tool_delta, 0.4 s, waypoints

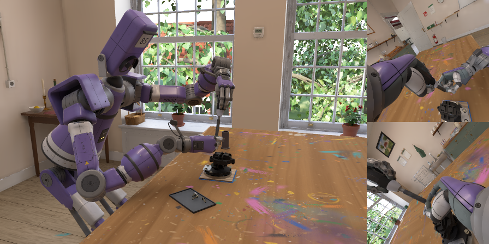R 132 326 1125, 57 10 82, 82 -1 -57, 0, tips 18 39 106, 19 54 107, 6 45 62, -10 43 56. L 148 205 1151, -10 96 -25, -17 23 96, 21, tips 17 -30 123, 23 -67 125, 6 -65 124, -10 -43 56. Base. Camera 1256, 0 22 97, 100 1 0

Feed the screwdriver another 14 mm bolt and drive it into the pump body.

R500500500500500500500t501506497i501494497m500500500r500499501 L500499496501500500485t504461480i498523491m499515493r500501500 B500500500
